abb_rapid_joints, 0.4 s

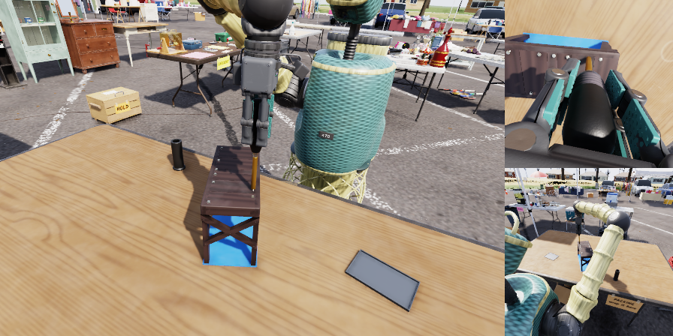R joints 137 20 55 81 -45 -86 122, 780 -47 334, 0 0 -100, 97 24 0, 33. Torso joints 436. Base. Camera 1244 162 564, -77 -36 -53, -45 89 5
MoveAbsJ [137.1,20.1,55.5,81.3,-45.0,-85.8,121.8], vmax, fine, tool0;
g_MoveTo 33.0;
Set_torso [435.6];
Set_base [0.0,0.0,0.0];

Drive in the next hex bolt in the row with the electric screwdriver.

MoveAbsJ [137.0,20.1,55.2,81.7,-45.2,-85.3,121.9], vmax, fine, tool0;
g_MoveTo 23.3;
Set_base [0.0,0.1,0.0];
